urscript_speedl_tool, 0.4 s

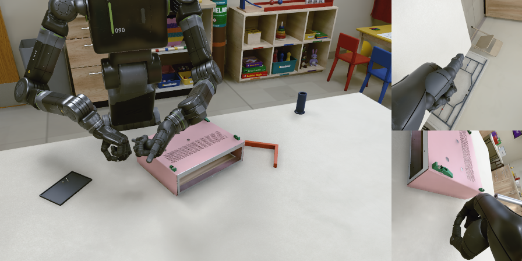R -256 703 946, 5 95 -30, 100 -3 6, 0, tips 17 39 106, 19 51 108, 7 43 67, -10 41 60, -21 41 54. L -175 508 775, -88 -30 -37, 2 -80 61, 0, tips 65 -95 80, 22 -41 76, 5 -33 69, -11 -31 67, -29 -46 76. Base. Camera 792, 0 52 85, 100 0 0

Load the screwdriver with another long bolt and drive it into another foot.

speedl(in_tool([0.001, 0.003, -0.213, 0.14, 0.04, -0.35]), a=5) # right
rq_move(254) # right
set_thumb([0.000, 0.000, 0.000]) # right
set_index([0.000, 0.003, 0.002]) # right
set_middle([0.000, 0.003, -0.005]) # right
set_ring([0.000, 0.003, -0.003]) # right
set_little([0.000, 0.002, -0.005]) # right
speedl(in_tool([0.000, 0.000, 0.000, 0.00, 0.00, 0.00]), a=5) # left
rq_move(255) # left
set_thumb([0.000, 0.000, 0.000]) # left
set_index([0.000, 0.000, 0.000]) # left
set_middle([0.000, 0.000, 0.000]) # left
set_ring([0.000, 0.000, 0.000]) # left
set_little([0.000, 0.000, 0.000]) # left
set_base([0.000, 0.000, 0.000])
